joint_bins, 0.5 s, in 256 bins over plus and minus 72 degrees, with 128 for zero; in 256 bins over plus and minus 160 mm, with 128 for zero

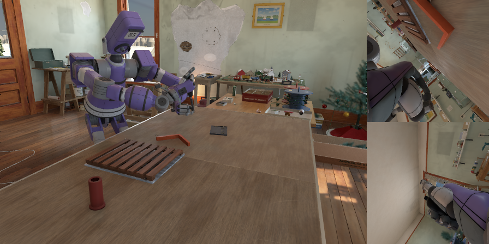R joints 114 2 -99 58 56 52 133, 554 221 1091, -53 69 49, 84 49 22, 0, tips 67 95 79, 21 34 77, 5 30 65, -11 29 63. L joints 78 57 -66 126 -18 -66 -14, 592 229 904, 79 61 -3, -59 78 21, 0, tips 18 -40 107, 19 -52 109, 7 -45 62, -10 -43 56. Torso joints 319. Base. Camera 1610 -568 1237, -78 56 -29, 58 82 2

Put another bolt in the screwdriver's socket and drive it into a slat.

128 128 128 128 128 128 128 0 128 128 128 128 128 128 128 128 128 128 128 128 129 137 129 129 136 147 127 0 128 128 128 128 128 128 128 128 128 128 128 128 128 128 128 128
